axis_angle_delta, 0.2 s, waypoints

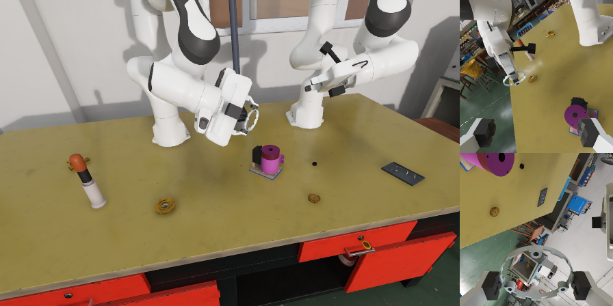R 489 -76 277, 4 87 -49, -34 48 81, 67. L 437 137 340, -15 -95 -26, -81 27 -51, 80. Camera 1067 -222 563, -82 12 -56, 18 98 -4

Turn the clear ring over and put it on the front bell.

right position: -2.4 0.5 3.4; rotation: 0.91 -0.38 0.14 13.8; gripper: 5.7
left position: -1.6 -2.9 0.7; rotation: -0.83 0.21 0.51 12.8
